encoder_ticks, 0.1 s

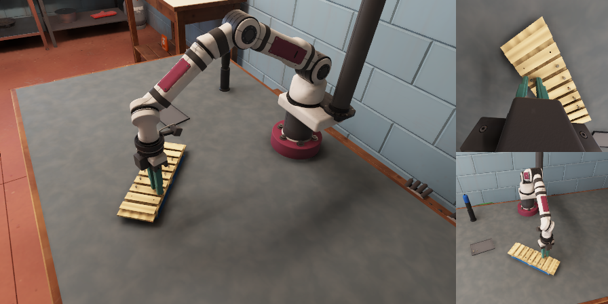R joints 0 55 72 -17 62 -27, 506 2 48, 0 0 -100, 19 -98 0, 16. Camera 667 580 685, -42 -63 -66, -85 53 4
2046,2679,2862,1858,2753,1738,16

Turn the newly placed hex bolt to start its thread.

2044,2678,2861,1853,2756,1733,0
